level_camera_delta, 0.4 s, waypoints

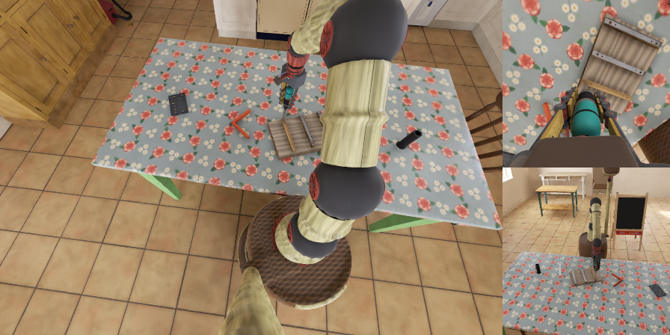R 166 699 637, 1 100 1, 61 0 -80, 34. Base. Camera 1632, 0 92 40, 100 0 0

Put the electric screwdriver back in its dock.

R500499500500500500466 B500500500
